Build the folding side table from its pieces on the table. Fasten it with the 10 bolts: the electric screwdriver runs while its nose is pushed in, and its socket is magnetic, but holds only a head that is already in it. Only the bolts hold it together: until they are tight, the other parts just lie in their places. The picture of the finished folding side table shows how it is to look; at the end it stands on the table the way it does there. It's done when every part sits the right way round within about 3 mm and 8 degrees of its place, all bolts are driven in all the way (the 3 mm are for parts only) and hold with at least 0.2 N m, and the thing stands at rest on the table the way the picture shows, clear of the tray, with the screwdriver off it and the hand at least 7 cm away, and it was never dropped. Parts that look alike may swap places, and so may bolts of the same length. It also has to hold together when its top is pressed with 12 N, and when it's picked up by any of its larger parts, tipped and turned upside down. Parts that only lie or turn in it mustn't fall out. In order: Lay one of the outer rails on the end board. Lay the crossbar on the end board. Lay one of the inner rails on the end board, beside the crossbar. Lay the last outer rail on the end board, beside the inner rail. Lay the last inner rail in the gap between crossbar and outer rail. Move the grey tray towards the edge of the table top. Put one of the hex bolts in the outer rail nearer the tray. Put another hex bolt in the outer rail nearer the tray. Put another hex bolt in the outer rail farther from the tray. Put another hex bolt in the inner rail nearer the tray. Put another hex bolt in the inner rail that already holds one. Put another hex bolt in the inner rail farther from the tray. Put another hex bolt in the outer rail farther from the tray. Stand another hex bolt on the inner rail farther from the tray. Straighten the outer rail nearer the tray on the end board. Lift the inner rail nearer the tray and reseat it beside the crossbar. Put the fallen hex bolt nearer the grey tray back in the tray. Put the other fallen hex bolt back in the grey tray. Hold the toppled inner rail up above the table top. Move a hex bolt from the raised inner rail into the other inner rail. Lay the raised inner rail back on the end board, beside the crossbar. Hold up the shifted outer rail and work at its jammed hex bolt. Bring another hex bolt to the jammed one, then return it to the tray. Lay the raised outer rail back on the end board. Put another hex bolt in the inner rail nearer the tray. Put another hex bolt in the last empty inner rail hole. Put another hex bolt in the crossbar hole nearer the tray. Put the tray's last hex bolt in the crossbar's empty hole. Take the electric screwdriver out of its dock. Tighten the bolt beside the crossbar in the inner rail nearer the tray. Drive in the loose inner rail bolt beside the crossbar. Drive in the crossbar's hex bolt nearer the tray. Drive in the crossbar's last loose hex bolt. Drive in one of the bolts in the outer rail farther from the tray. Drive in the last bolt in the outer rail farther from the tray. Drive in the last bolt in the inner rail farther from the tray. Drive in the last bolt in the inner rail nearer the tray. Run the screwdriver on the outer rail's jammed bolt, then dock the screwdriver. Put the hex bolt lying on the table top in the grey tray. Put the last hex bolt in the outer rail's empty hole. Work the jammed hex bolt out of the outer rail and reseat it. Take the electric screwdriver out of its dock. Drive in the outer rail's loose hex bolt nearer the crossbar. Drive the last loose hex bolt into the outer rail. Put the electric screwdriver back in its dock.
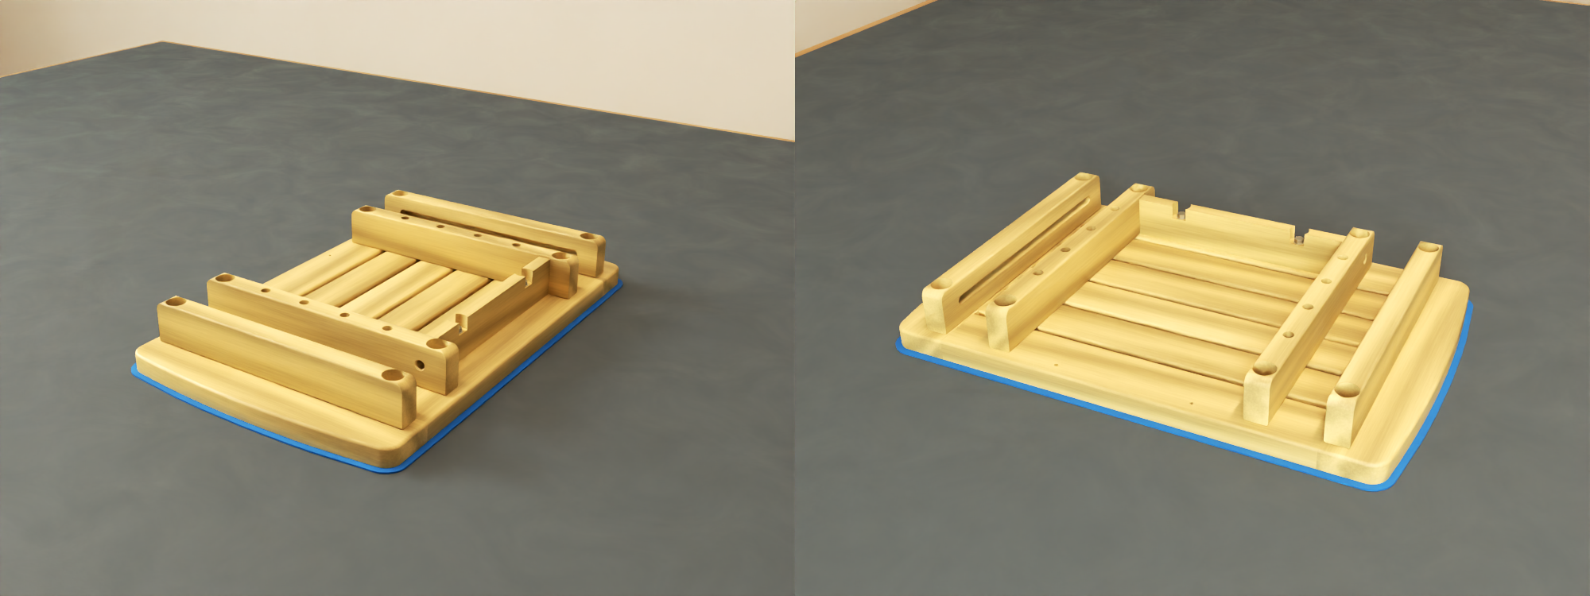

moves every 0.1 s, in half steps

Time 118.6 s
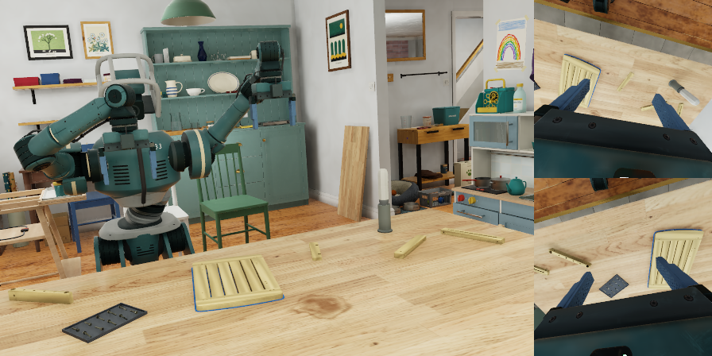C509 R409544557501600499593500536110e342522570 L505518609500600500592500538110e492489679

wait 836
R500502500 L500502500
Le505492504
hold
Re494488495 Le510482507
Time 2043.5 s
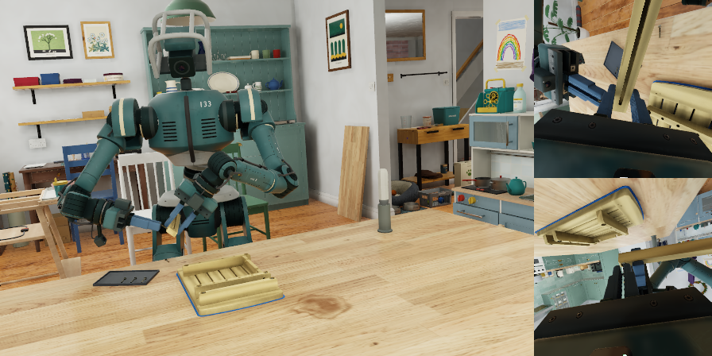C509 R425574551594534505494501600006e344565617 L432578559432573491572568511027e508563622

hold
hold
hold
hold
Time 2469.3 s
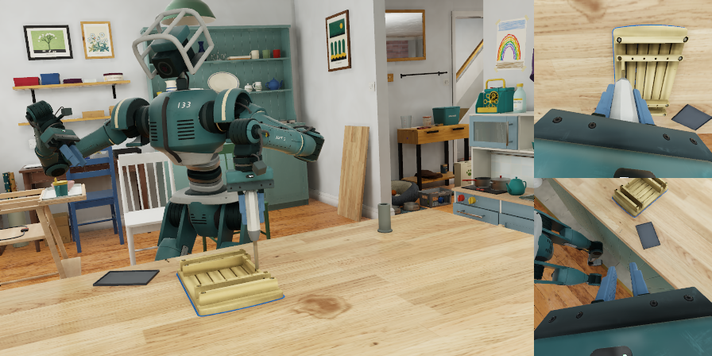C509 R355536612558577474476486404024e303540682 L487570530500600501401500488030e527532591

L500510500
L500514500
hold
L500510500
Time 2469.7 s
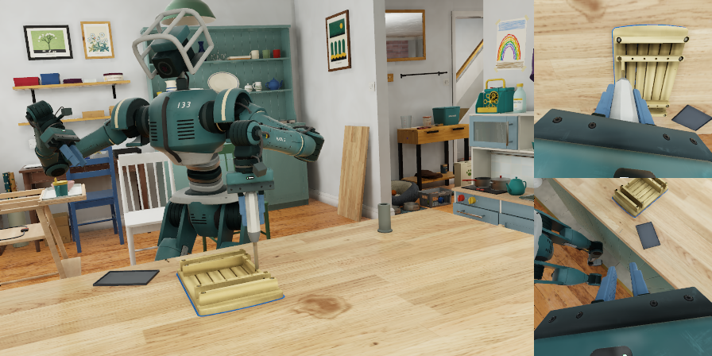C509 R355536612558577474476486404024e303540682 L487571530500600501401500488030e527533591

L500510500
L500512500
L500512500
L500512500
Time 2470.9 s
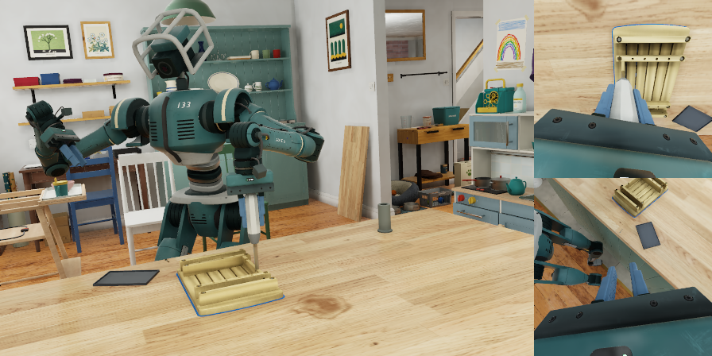C509 R355536612558577474476486404024e303540682 L487572530500600501401500488030e527533592

hold
L500514500
hold
hold
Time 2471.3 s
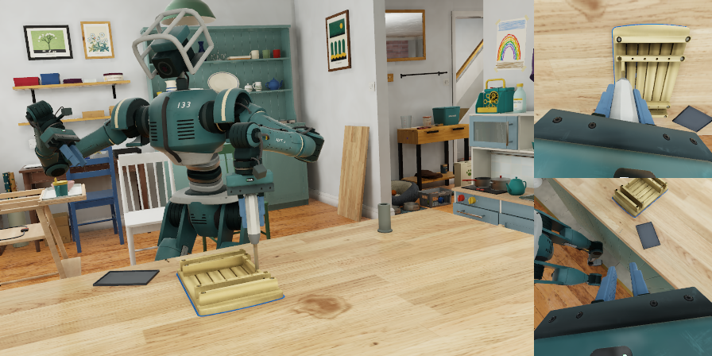C509 R355536612558577474476486404024e303540682 L487572530500600501401500488030e527533592

hold
hold
hold
L500514500
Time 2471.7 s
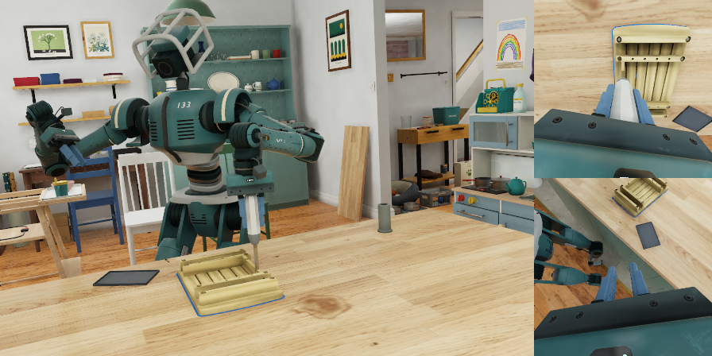C509 R355536612558577474476486404024e303540682 L487572530500600501401500488030e527533592

hold
hold
hold
hold
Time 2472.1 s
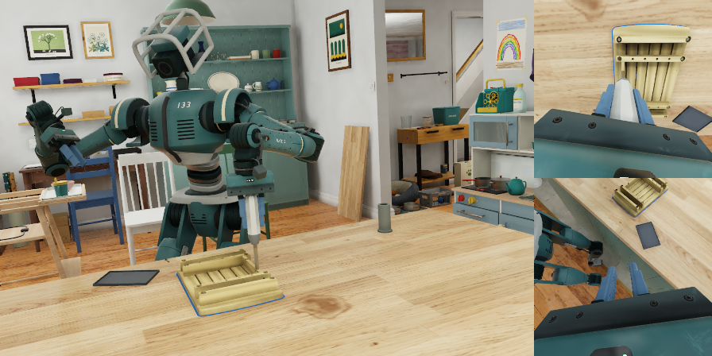C509 R355536612558577474476486404024e303540682 L487573530500600501401500488030e527533592

L501514498
hold
hold
L500514500500500500500
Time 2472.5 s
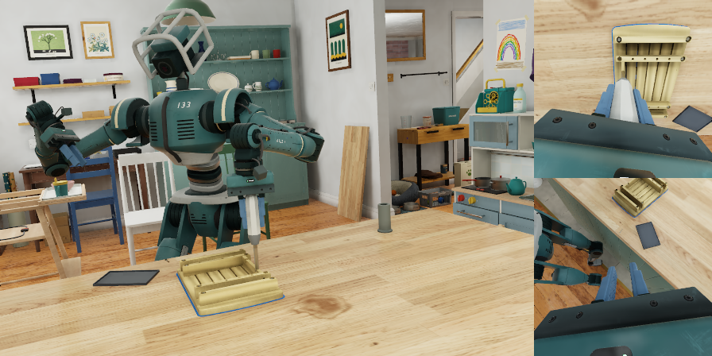C509 R355536612558577474476486404024e303540682 L487573530500600501401500488030e527533592

hold
hold
hold
hold
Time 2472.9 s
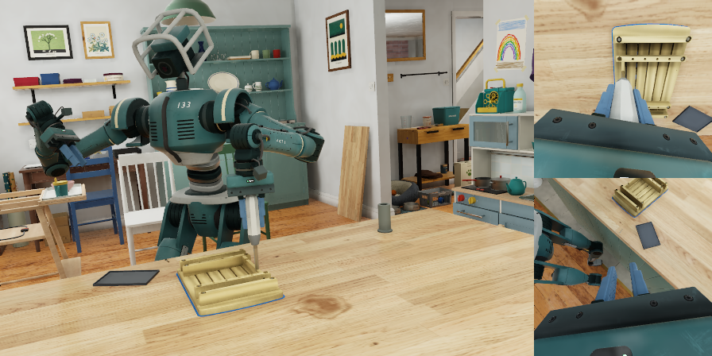C509 R355536612558577474476486404024e303540682 L487573530500600501401500488030e527533592

hold
hold
L500514500
hold
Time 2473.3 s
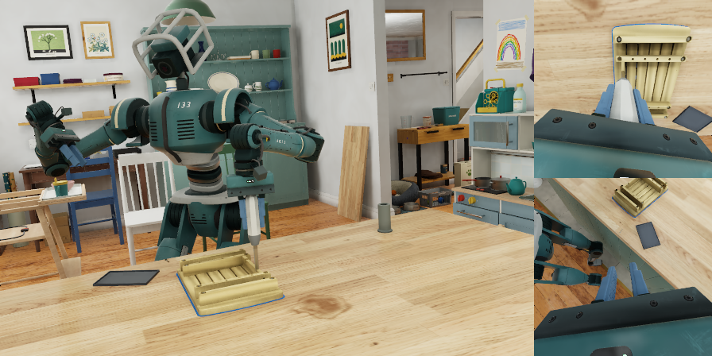C509 R355536612558577474476486404024e303540682 L487573530500600501401500488030e527533592

hold
hold
hold
hold
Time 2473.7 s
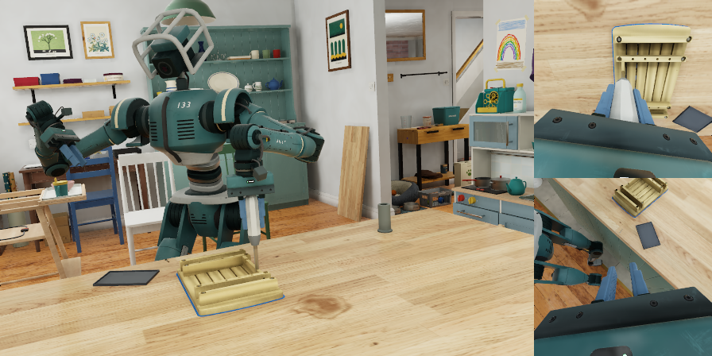C509 R355536612558577474476486404024e303540682 L487573530500600501401500488030e527533592

L500514500
hold
hold
hold
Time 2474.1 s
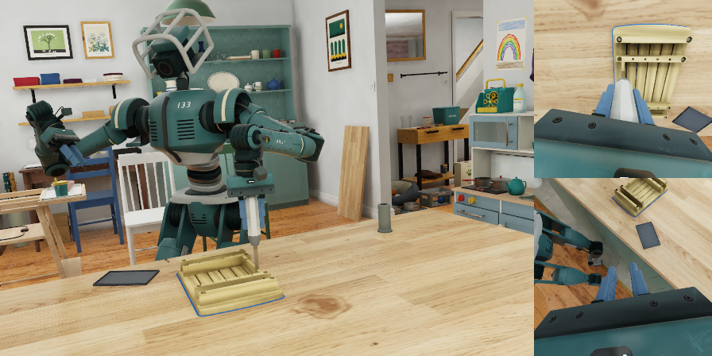C509 R355536612558577474476486404024e303540682 L487573530500600501401500487030e527533592

L500514500
hold
hold
hold
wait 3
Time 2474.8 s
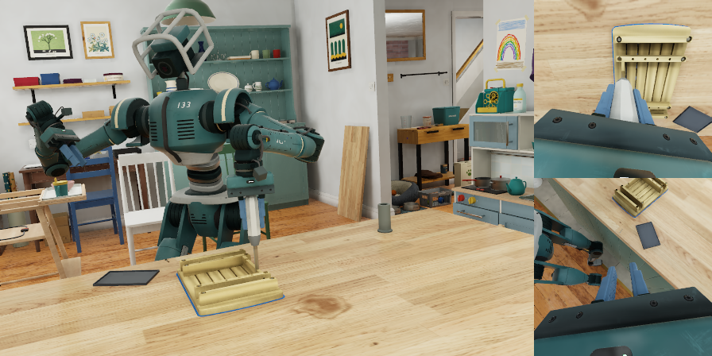C509 R355536612558577474476486404024e303540682 L487573530500600501401500488030e527533592

hold
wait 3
Le496516502
hold
hold
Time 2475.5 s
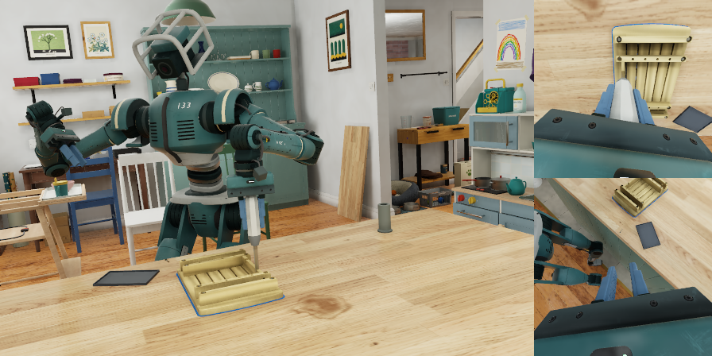C509 R355536612558577474476486404024e303541681 L487573530500600501401500488030e527535592

hold
hold
hold
hold
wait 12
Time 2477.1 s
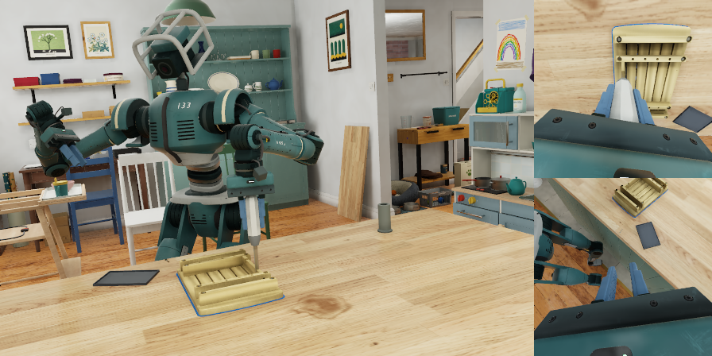C509 R355536612558577474476486404024e303541681 L487573530500600501401500488030e527535592

hold
hold
hold
hold
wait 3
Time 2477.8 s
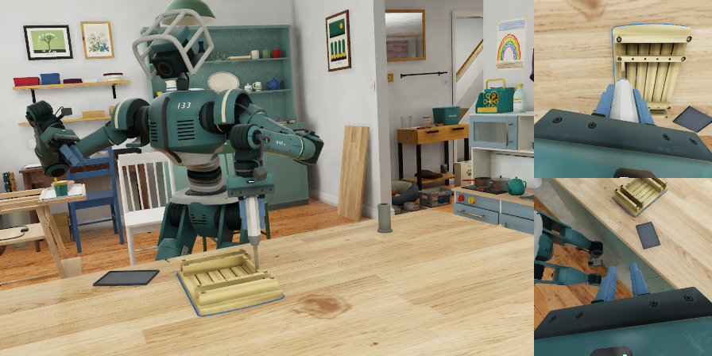C509 R355536612558577474476486404024e303541681 L487573530500600501401500488030e527535592

hold
hold
hold
hold
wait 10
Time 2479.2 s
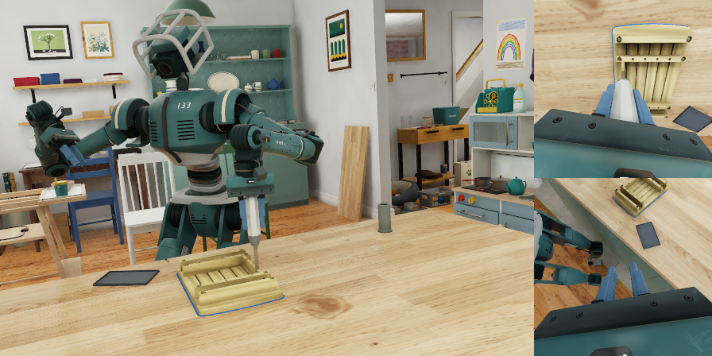C509 R355536612558577474476486404024e303541681 L487573530500600501401500488030e527535592

L500510500
L500502500
L501494498
L501490498
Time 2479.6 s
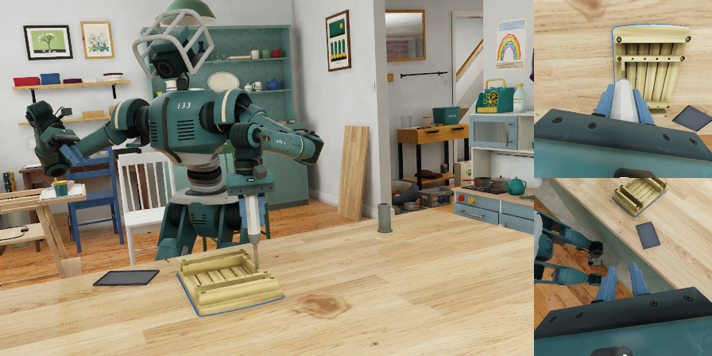C509 R355536612558577474476486404024e303541681 L487572530500600501401500488030e527535592

L500484500
L500472500
L494466495
L485474486e486484482
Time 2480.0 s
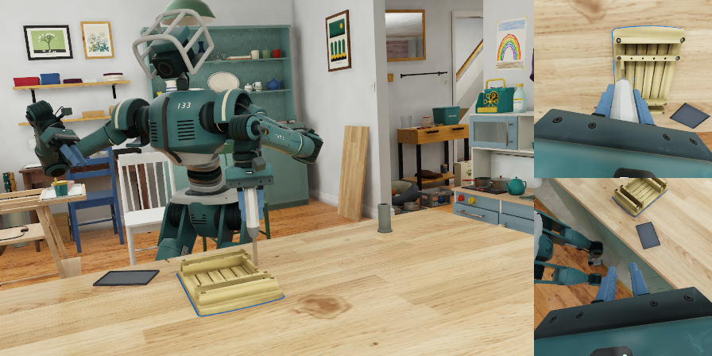C509 R355536612558577474476486404024e303541681 L486567529500600501401500488030e526533591

L471482468
L459482451e449482458
L445486440
L440490434
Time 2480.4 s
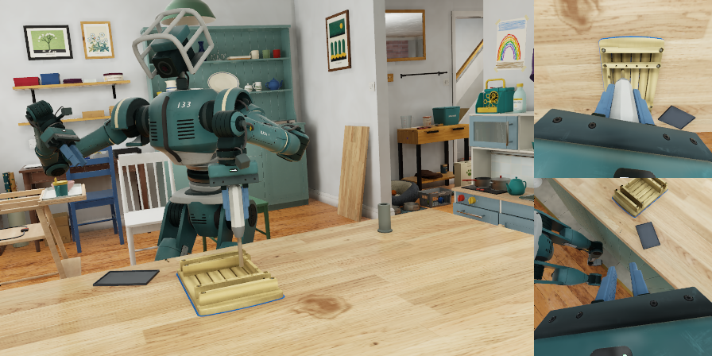C509 R355536612558577474476486404024e303540682 L477564518500600501401500488030e516530582

L436496432
L436498432
L438500433
L440504437
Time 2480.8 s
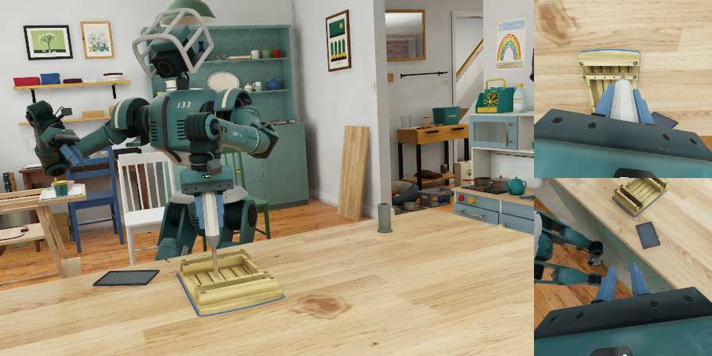C509 R355536612558577474476486404024e303540682 L464564503500600502401500488030e494525573

L453506452
L470510470
L488510486
L496504495
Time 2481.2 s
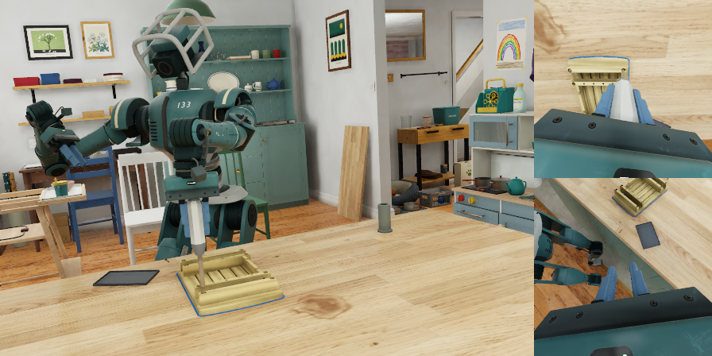C509 R355536612558577474476486404024e303540682 L459566498500600501401500488030e479518570

hold
hold
hold
L500500500
hold
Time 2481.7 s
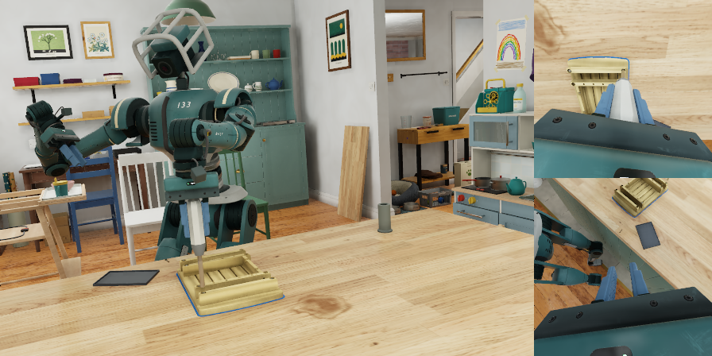C509 R355536612558577474476486404024e303540682 L459567498500600501401500488030e478518570

hold
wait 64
L499500502
L500506503
L500512503
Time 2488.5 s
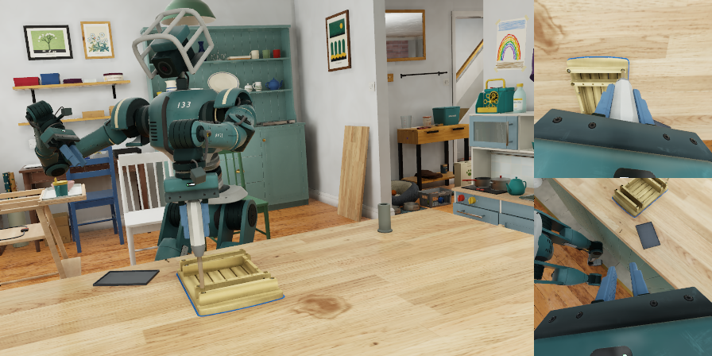C509 R355536612558577474476486404024e303540682 L458567498500600501401500488030e479519570

L499512502
L499510502
L500510500
L500512500
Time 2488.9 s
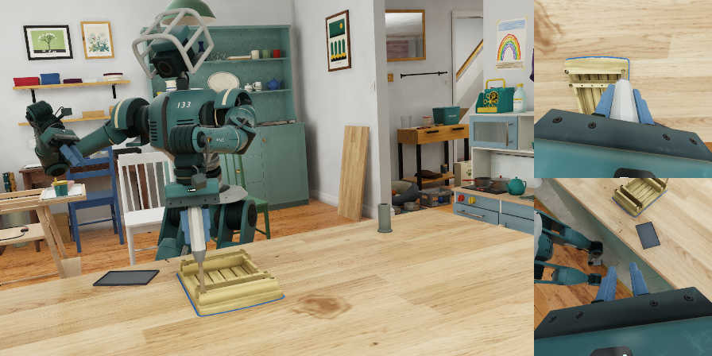C509 R355536612558577474476486404024e303540682 L458570498500600501401500488030e479520570

L500514500
hold
L502512501
L500512503
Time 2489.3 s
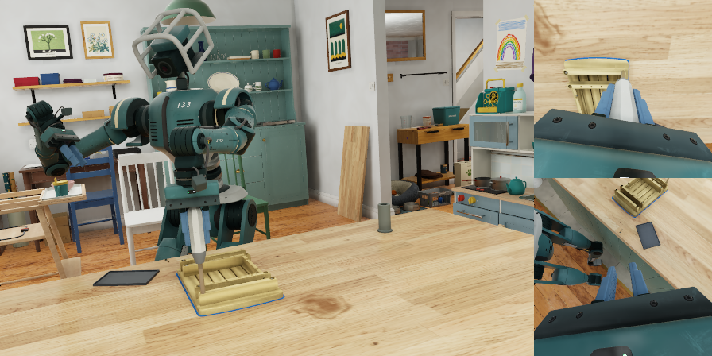C509 R355536612558577474476486404024e303540682 L458571498500600500401500488030e479521570

L502512501
L500512500
L500512500
L500514500
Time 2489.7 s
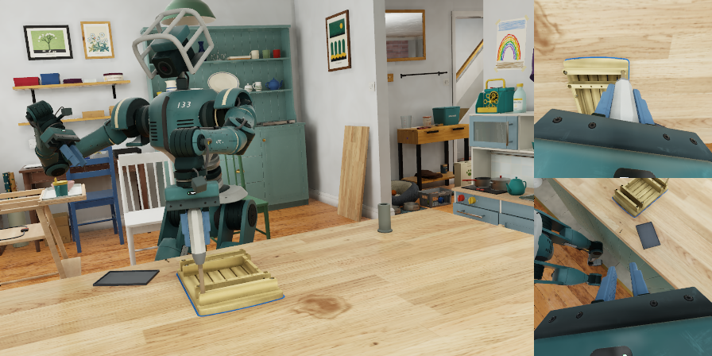C509 R355536612558577474476486404024e303540682 L458571498500600501401500488030e478521570

hold
hold
L501514498
hold
